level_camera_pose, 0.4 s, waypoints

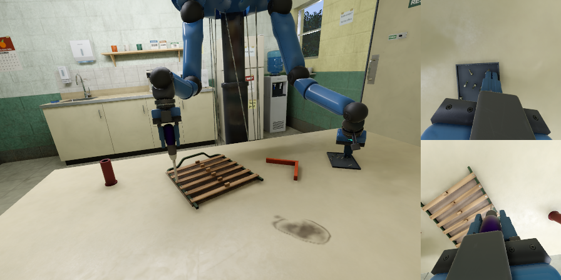R -159 234 658, 3 98 -19, -99 0 -16, 40. L 568 392 798, 24 91 35, 83 0 -55, 2. Base. Camera 412, -3 33 94, 100 8 0
R460558414503598481401500484040 L642598449524591535583500445002 B500500500

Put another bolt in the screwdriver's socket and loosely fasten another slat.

R460558414503598481401500484030 L642599449523591535583500445000 B499500500
